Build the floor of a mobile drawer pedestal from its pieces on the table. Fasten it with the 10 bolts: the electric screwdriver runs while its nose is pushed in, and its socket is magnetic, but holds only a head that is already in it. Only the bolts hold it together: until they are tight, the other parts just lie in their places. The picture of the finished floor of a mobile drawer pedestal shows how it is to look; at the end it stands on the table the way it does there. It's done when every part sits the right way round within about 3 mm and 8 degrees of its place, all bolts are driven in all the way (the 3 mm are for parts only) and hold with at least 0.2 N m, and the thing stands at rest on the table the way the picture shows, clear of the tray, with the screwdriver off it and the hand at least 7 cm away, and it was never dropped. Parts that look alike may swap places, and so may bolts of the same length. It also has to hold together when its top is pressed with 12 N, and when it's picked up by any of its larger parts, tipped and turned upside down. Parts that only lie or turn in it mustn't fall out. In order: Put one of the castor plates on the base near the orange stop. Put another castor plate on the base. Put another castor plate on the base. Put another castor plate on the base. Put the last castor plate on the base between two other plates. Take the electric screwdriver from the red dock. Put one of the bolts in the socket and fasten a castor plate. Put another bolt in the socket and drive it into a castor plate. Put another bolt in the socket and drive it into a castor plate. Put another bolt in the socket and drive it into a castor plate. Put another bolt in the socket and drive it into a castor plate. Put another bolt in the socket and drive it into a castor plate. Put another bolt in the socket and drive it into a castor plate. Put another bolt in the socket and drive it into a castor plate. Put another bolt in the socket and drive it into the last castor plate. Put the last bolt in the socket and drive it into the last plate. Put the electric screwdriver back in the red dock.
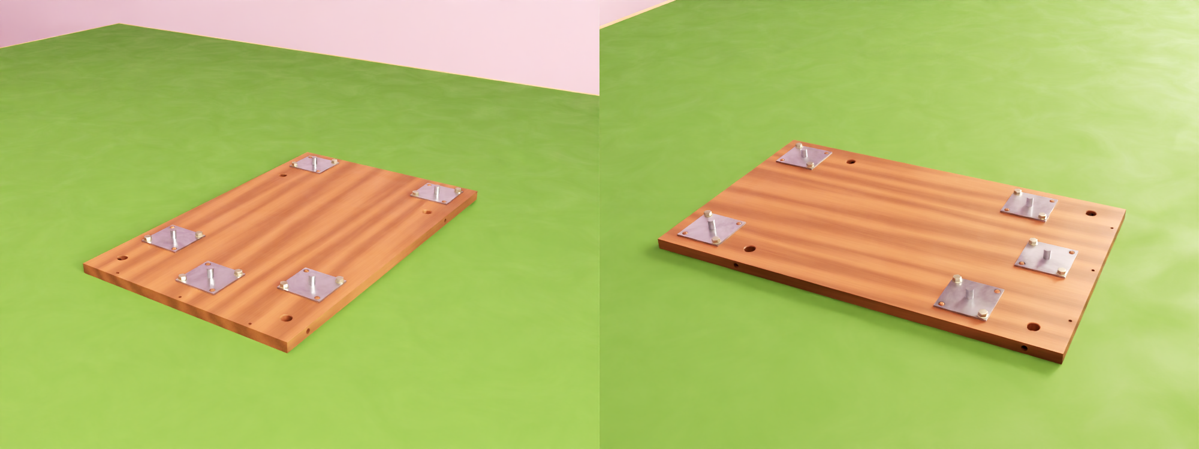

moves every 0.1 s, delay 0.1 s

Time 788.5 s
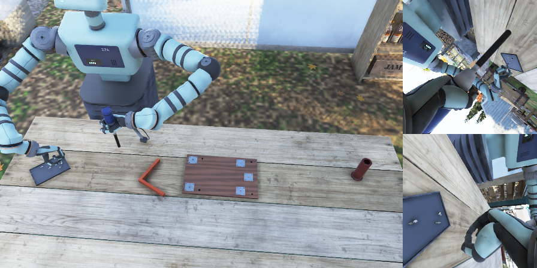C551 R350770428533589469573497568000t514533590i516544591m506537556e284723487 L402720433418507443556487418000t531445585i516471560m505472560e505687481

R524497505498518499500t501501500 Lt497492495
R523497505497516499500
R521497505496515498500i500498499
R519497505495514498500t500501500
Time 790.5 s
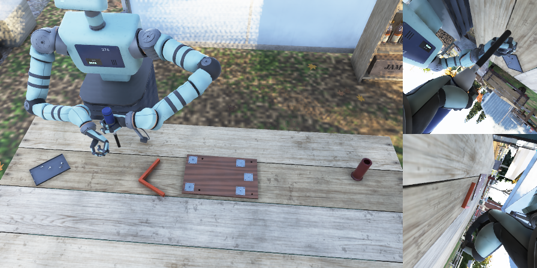C551 R391766435500546411600498499000t515534590i516542591m506537556e308758505 L402720433418507443556487418000t530445585i516471560m504472560e505687481

R524498506486500500500
R524496506488500500500
R522493505491500501500
R518493504493500501500
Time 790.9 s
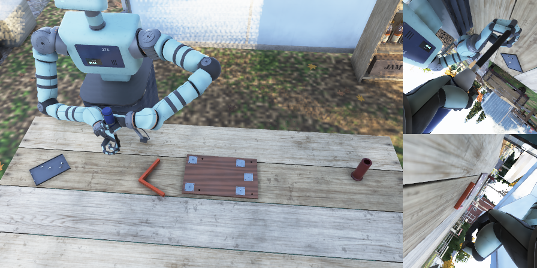C551 R402765436499527404600498499000t514534590i516542591m506537556e318763510 L402720433418507443556487418000t531445585i516471560m504472560e505687481

R514493503495500500500
R510492503
R507492503 Lm500491488
R503494502
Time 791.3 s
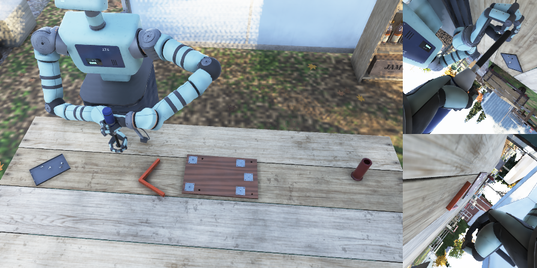C551 R409762437499520402600499499000t514534590i516542591m506537556e325764510 L403720433418507443556487418000t531445585i516471560m504472560e505687481

R501495501
hold
hold
hold
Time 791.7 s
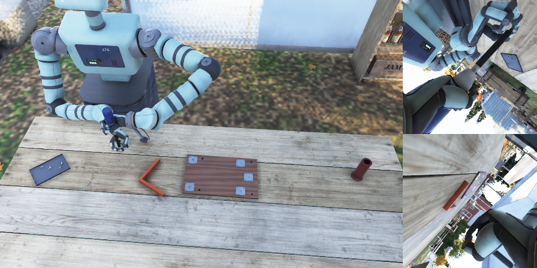C551 R410760437499520402600499499000t514534590i516542591m506537556e326764510 L402720433418507443556487418000t531445585i516471560m504472560e505687481

R499498501499500500500
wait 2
Lm501491488
hold
Ri500499500m500500501
hold
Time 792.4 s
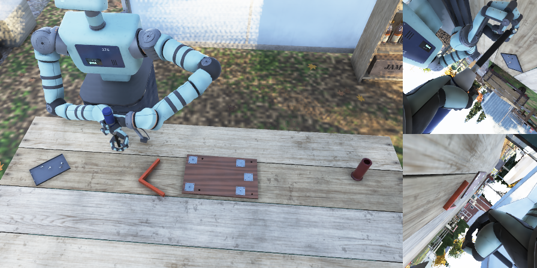C551 R410760437499519402600499499000t514534590i516542591m506537556e326764510 L403720433418507443556487418000t531445585i516471560m505472560e505687481

hold
Lm500491487
Rm500499501
hold
Lm499491487
hold
Rm500500501
hold
hold
hold
hold
hold
hold
hold
hold
hold
Lm500491488
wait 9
Lm501491488
hold
hold
hold
hold
Lm500491487
hold
hold
Lm499491487
hold
hold
hold
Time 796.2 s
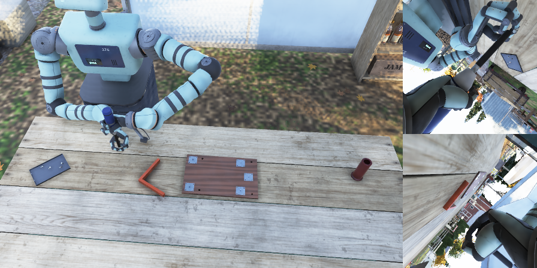C551 R410760437499519402600499499000t514534590i516542591m506536558e326764510 L403720433418507443556487418000t531445585i516471560m504472560e505687481

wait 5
Lt499491494
hold
hold
R499498501500499499500 L499498502500501499500m500491488
R498498501500498497500 L499498502500503499500
R498499501500497496500 L498498503500505500500
R498499501500496494500 L497498504500508500500
R498498501500496493500 L497498504500509499500t497492495e492498491
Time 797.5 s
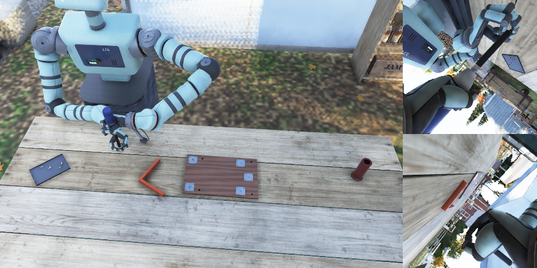C551 R410760437502519402600495502000t514534590i516542591m506536558e324764510 L402720434416507447552487416000t531445585i517471560m505472560e505687480

R498498501501495493500 L496498504500509499500
R498499501501495493500 L497498504500508500500
R498498501500497495500 L498497504500506500500
R499498502499498497500 L499497504500504499500
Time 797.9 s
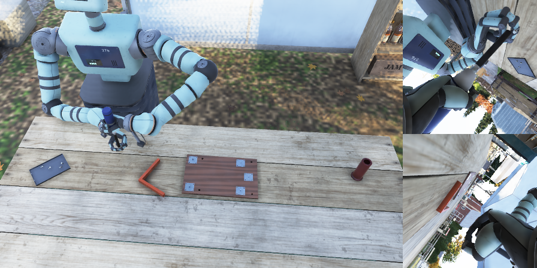C551 R410761437511520403598484508000t514534590i516542591m506536558e321765510 L401720435409507458541487410000t531445585i517471560m504472560e502687477

L499498502500502499500
R499499501
hold
hold
